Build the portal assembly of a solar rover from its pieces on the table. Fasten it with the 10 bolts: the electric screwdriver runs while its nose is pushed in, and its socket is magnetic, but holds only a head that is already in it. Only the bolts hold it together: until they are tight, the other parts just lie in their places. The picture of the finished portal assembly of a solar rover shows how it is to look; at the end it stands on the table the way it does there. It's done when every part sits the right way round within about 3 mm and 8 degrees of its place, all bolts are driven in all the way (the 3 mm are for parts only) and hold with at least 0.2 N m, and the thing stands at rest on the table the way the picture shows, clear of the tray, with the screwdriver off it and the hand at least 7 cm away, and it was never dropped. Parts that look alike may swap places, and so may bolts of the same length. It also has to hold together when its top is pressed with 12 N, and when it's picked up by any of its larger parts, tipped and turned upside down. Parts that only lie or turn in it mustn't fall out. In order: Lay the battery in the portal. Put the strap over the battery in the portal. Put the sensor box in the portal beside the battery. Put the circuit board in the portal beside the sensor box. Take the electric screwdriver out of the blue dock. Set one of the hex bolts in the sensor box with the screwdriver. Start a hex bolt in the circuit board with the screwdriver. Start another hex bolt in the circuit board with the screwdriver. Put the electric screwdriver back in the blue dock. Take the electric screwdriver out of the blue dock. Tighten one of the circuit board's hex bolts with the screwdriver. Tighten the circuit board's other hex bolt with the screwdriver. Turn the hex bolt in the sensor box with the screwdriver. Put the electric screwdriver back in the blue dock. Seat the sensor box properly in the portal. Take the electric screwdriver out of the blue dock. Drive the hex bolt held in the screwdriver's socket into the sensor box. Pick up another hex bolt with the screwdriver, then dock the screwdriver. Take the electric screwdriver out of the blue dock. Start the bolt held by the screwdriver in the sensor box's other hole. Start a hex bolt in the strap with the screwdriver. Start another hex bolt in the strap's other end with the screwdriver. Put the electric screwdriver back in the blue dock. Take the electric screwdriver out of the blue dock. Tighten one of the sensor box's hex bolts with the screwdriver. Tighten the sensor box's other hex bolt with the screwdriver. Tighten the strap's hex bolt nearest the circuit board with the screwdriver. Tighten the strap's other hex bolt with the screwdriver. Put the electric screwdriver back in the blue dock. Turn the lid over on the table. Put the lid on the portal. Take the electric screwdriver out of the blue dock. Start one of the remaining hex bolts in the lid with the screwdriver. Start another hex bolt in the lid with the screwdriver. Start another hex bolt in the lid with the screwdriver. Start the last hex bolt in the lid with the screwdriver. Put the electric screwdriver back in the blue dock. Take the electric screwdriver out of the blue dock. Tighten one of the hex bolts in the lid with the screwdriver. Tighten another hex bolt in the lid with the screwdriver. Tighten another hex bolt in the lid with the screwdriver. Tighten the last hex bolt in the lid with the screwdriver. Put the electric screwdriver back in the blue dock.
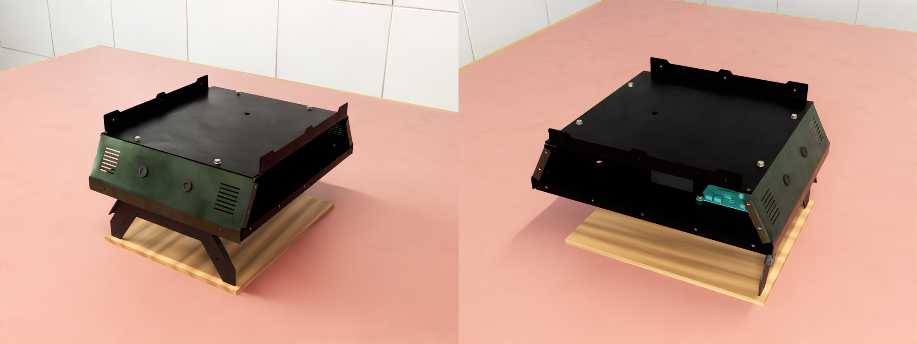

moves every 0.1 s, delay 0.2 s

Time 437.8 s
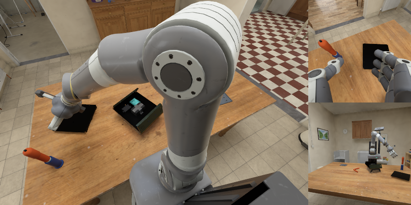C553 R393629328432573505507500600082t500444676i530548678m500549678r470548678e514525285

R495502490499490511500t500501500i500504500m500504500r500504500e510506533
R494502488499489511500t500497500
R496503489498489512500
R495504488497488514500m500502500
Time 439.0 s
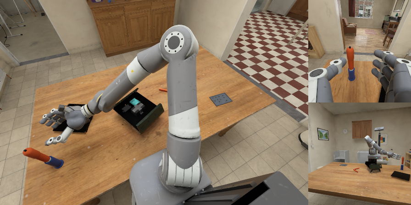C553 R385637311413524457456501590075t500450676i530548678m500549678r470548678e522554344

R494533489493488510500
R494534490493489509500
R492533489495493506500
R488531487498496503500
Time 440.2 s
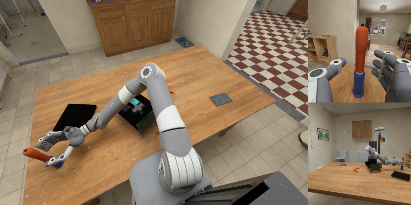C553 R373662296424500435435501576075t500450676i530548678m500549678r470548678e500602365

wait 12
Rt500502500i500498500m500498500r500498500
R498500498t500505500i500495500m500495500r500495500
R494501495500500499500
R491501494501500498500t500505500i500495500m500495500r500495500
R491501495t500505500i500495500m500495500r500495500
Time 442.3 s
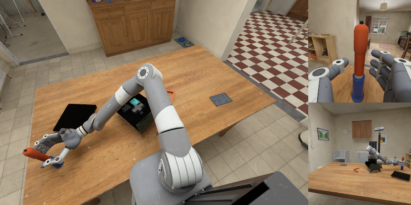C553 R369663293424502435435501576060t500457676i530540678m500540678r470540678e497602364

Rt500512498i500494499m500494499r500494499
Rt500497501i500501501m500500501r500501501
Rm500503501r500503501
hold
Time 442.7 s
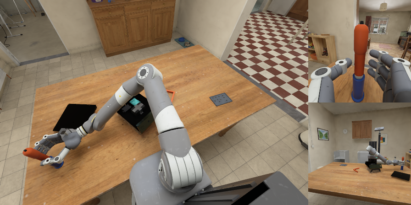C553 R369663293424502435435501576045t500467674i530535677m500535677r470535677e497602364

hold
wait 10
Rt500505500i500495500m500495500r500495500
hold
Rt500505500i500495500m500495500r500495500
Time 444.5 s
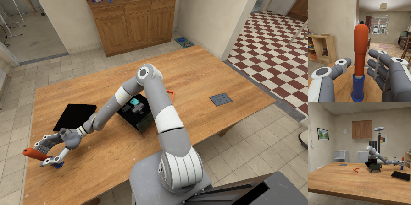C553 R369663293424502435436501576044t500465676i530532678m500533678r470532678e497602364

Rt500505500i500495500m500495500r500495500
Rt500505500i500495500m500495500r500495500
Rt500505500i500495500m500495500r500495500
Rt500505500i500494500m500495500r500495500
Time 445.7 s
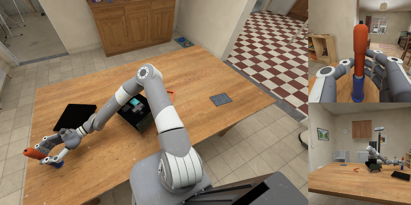C553 R369663293424502436436501576023t500476675i530522678m500522678r470522678e496602364

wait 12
Rt500514495i500492498m500492498r500492498
Rt500502500i500499500m500499500r500499500
Rt500499500i500501500m500501500r500501500
Rt500498500i500502500m500502500r500502500
Rt500497500i500503500m500504500r500504500
Rt500494500i500508500m500507500r500506500
Rt500485500i500515500m500514500r500514500
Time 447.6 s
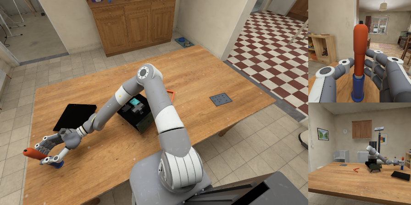C553 R369663293424502436436501576027t500473676i530524678m500524678r470524678e497602364

Rt500486500i500515500m500515500r500514500
hold
Rt500495500m500505500r500505500
hold
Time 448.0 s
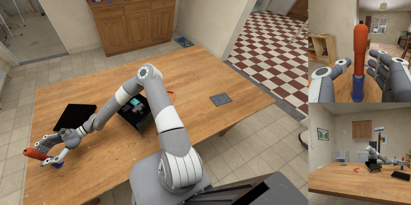C553 R369663293424502436436501576052t500462676i530537679m500536678r470536678e497602364

hold
Rt500499500
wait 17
Rt500502500i500498500m500498500r500498500
Rt500503500
R501499501t500509498i500495499m500495499r500496499
R501499501501500500500t500514497i500492498m500492499r500493499
Rt500499500i500499500m500499500r500499500
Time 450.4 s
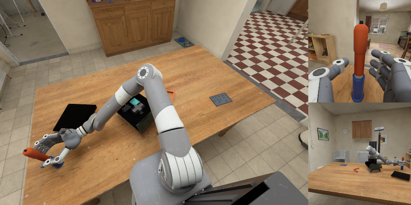C553 R369663293424502435436501576059t500458676i530540678m500540678r470540678e497602364

Ri500502501m500502501r500502501
hold
Ri500502500m500502500
hold
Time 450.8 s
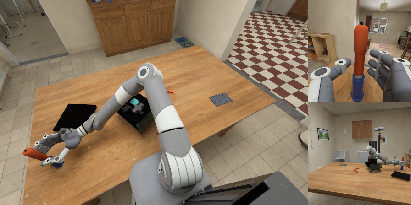C553 R369663293424502436436501576051t500463675i530537678m500537678r470537678e497601364

hold
hold
hold
R501501500
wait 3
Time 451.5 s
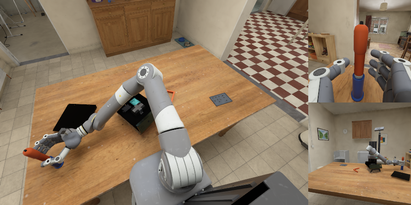C553 R369663293424502436436501576056t500460676i530539678m500538678r470538678e497601364

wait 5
Rt500504500i500495500m500495500r500494500
hold
Rt500504500i500495500m500495500r500494500
Rt500504500i500495500m500495500r500494500
Rt500504500i500495500m500495500r500494500
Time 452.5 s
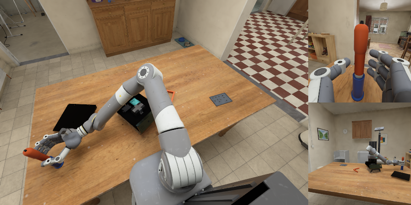C553 R369663293424502436436501576049t500462676i530535678m500534678r470533678e497601364

Rt500504500i500495500m500495500r500494500
Rt500504500i500495500m500495500r500494500
Rt500504500i500495500m500495500r500494500
Rt500504500i500495500m500495500r500494500
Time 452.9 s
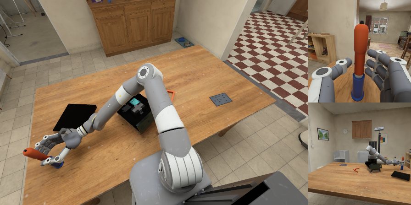C553 R369663293424502436436501576039t500466676i530529678m500529678r470527678e497601364

Rt500504500i500495500m500495500r500499499
R500500500t500504500i500495500m500495500r500500499
Rt500504500i500495500m500495500
Rt500504500i500495500m500500499
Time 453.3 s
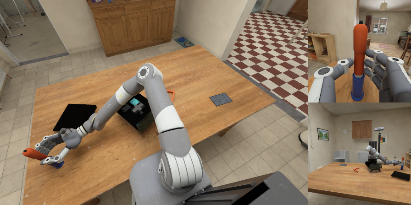C553 R369663294424502436436501576029t500471675i530523678m500523678r470523678e497601364

Rt500503499i500498499m500498499r500498499
Rt500512496i500494498m500493498r500493498
Rt500521492i500490496m500488496r500489497
Rt500523490i500488495m500487495r500488496
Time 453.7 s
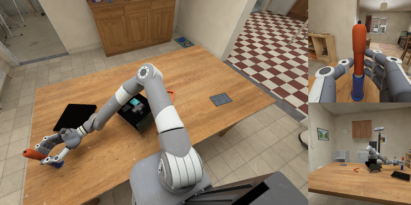C553 R369663294424502436436501576026t500473676i530521678m500522678r470523678e497601364

Rt500523490i500487495m500486495r500488496
Rt500523491m500486496
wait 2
Rr500487496
hold
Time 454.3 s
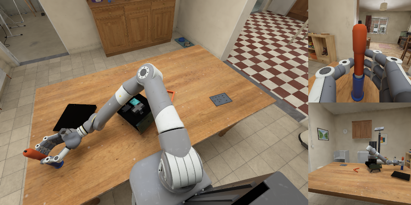C553 R369663294424502436436501576023t500474675i530520678m500521678r470522677e497602364

hold
Rr500488496
hold
hold
hold
hold
hold
hold
hold
hold
hold
hold
hold
hold
hold
hold
Rm500486495
hold
hold
hold
hold
hold
hold
hold
Rt500522491
hold
hold
hold
hold
hold
hold
hold
hold
hold
hold
hold
hold
hold
Rr500487496
hold
hold
hold
hold
hold
hold
hold
hold
hold
hold
hold
hold
hold
hold
hold
hold
hold
hold
Ri500488496
hold
hold
hold
hold
hold
hold
hold
hold
hold
hold
hold
hold
hold
hold
hold
hold
hold
hold
hold
Rt500522492r500487495
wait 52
R500495500
R500487500
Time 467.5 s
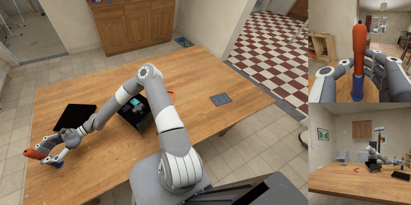C553 R369663294424502436436501576023t500474675i530520678m500521678r470521677e497602364

R500476500
R500467501
R501462500
R501461500
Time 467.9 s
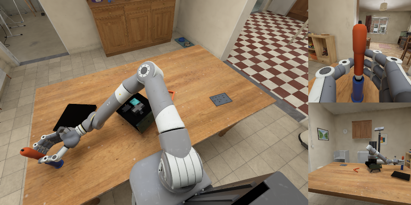C553 R369656294424503436436501576023t500474675i530520678m500520678r470521677e499594363

R501462501499500500500
R501467504498501499500
R504472514497503495500
R510478527495505490500
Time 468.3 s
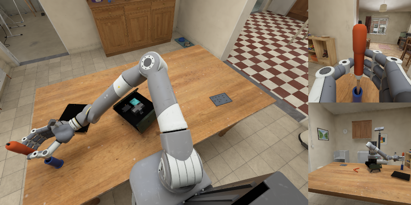C553 R370641294424503436436501577023t500474675i530520678m500520678r470521677e502584360

R514482536493506486500
R515484540492507485500
R515485541492507485500
R516487540493507486500
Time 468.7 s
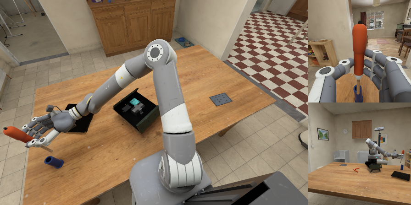C553 R373631305420510441443516580023t500474675i530520678m500520678r470521677e509567352

R517489539493507486500
R517490538492508485500
R518491537492508485500
R522492536492508486500
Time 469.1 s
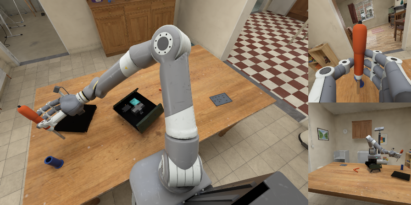C553 R381626323417522448458537583023t500474675i530520678m500520678r470521677e515552340

R526494537493509487500
R528496537493509487500
R530497537492509487500
R531498538492510487500
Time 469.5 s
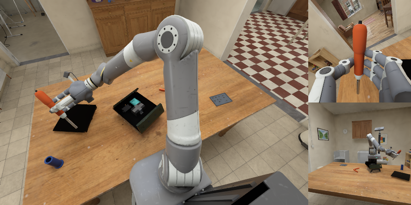C553 R392623341417536457482556581023t500474675i530520678m500521678r470521677e519541327

R533499536493510487500
R534501534493510487500
R534500534493511487500
R534497534493511487500
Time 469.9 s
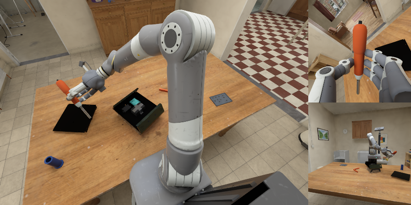C553 R405623355419546463503565576023t500474675i530520678m500521678r470521677e521537322

R537497532493511488500
R540498530494511488500
R544500529494512488500
R544500528494512489500
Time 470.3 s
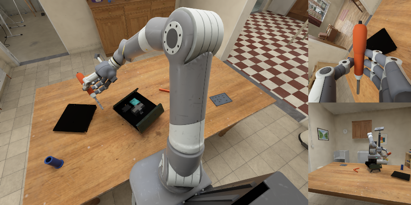C553 R421622369424558471529570565023t500474675i530520678m500521678r470521677e522535318

R544500526493512489500
R546500525494512489500
R546500525495512489500
R545500526494512489500
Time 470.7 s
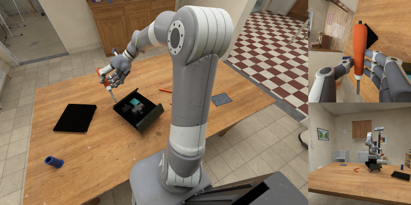C553 R440622381430568478552569550023t500474675i530520678m500521678r470521677e524533314

R545500526494512490500
R545499523495513490500
R546498520495513490500
R547497518495513490500
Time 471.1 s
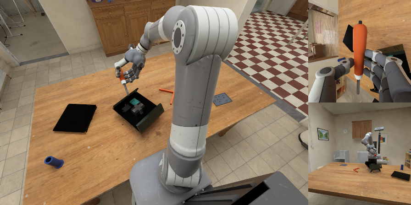C553 R461622392438577484571563532023t500474675i530520678m500521678r470521677e526533314

R549498517495513490500e508501501
R549498517496513490500
R549499517496513491500
R549500516497514491500
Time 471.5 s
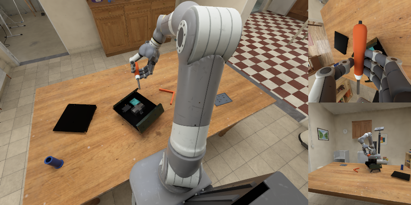C553 R482622400448585490584553511023t500474675i530520678m500521678r470521677e529533314

R539500512498511493500
R518499505
R503499501
hold
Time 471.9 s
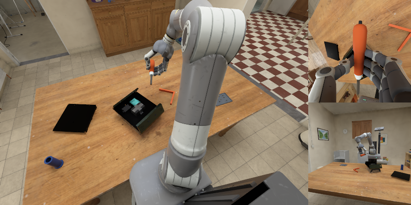C553 R502621407457590495590543491023t500474675i530520678m500521678r470521677e531534315

R500499499500500499500
hold
hold
R505499501500501500500
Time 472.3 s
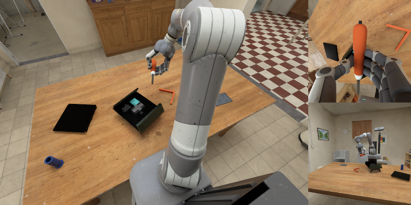C553 R503622407458591495590542491023t500474675i530520678m500521678r470521677e531534316

R522498505499506496500
R539498509497512493500t500522491
R546499511496514492500
R548500511497514492500
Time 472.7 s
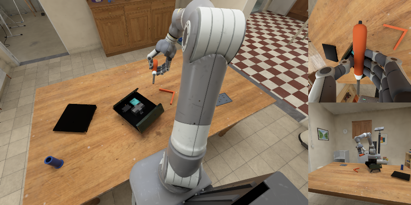C553 R507621408460592496591539487023t500474675i530520678m500520678r470521677e531534316

R548498510498514491500
R548497508498515491500
R548499506498515491500
R549501504498514491500r500488496
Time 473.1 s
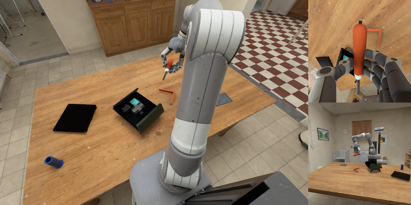C553 R529621413471596499590526465023t500474675i530520678m500520678r470521677e533536318

R550500501499515492500
R550499500500515492500e509502501
R551498499499515491500
R551498499499515491500
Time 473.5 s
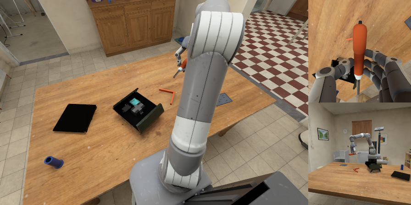C553 R551622414483599501582514444023t500474675i530520678m500520678r470521677e535537321

R550498499500515491500
R551498498500515491500
R551499496500516491500
R550499496501516491500
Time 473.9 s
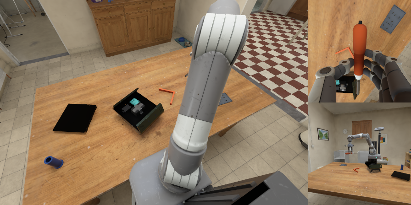C553 R574621414497600502567504426023t500474675i530520678m500520678r470521677e539539323

R548498493501515491500
R546499491501515491500
R545500490502515491500
R544500489502516491500
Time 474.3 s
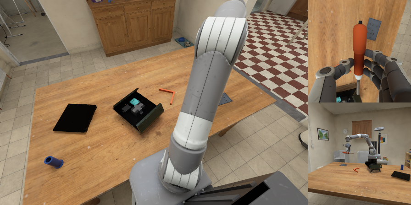C553 R597621412510599501548496412023t500474675i530520678m500520678r470521677e542541326

R543499487502516491500e507501501
R542499486503515491500
R542498485503515490500
R542499486503516490500
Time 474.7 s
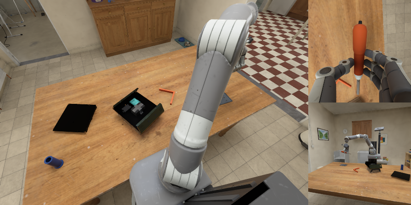C553 R617622407523597500524494403023t500474675i530520678m500520678r470521677e545543327

R541502487503515491500
R540506487502513492500
R534511488502512492500
R527518491502510493500
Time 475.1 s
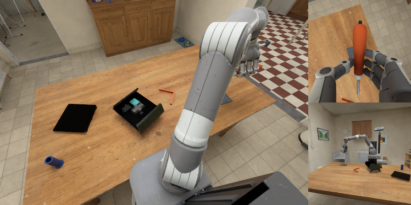C553 R636622400536593497500497400023t500474675i530520678m500520678r470521677e547545329

R520525493501507495500
R515531495501506496500
R510539497501504497500
R506544499e507513510
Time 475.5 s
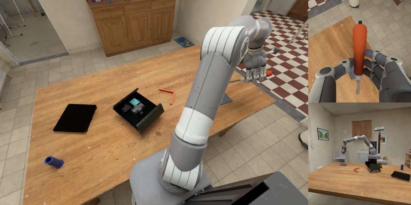C553 R649630396543590493484500401023t500474675i530520678m500520678r470521677e550549333

R502548499
R500549499
R497546500
R497542499
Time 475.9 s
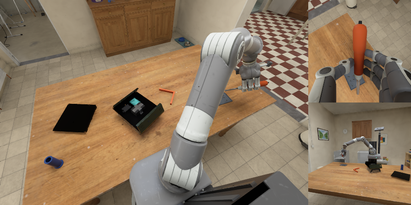C553 R653650395545589491480501402023t500474675i530520678m500520678r470521677e553555339

R499535498
R500527499
R500520501e505508505
R499514501
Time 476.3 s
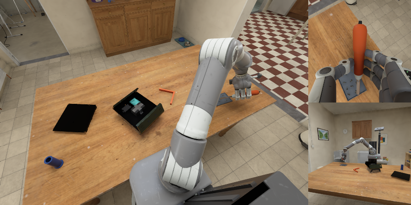C553 R653669395545589492480501402023t500474675i530520678m500520678r470521677e554562344

R499506501
hold
hold
hold
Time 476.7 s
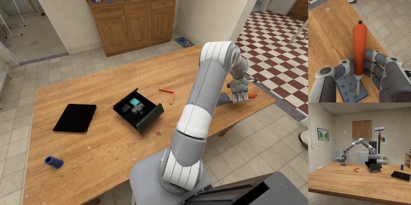C553 R653676395545589492480501402023t500474675i530520678m500520678r470521677e556565346

hold
hold
hold
hold
hold
hold
hold
hold
hold
hold
hold
hold
hold
hold
hold
hold
hold
Ri500487495
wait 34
R499499500
R493499500500501499500
R487499500
R487501501499500499500
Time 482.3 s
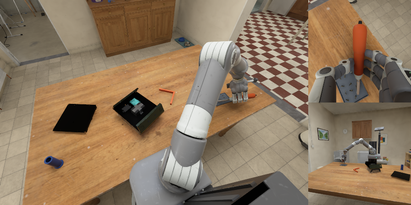C553 R653676395545589492480501402023t500474675i530520678m500520678r470521677e556565346

R491504501
R496504502
R500501503
R501499504
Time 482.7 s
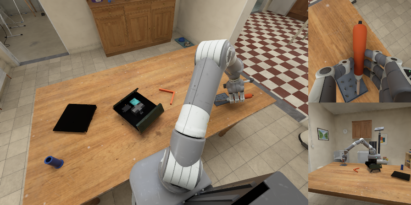C553 R648677396546588491480500402023t500474675i530520678m500520678r470521677e552564347

R501499504
R500499504
R500499504
R499499505
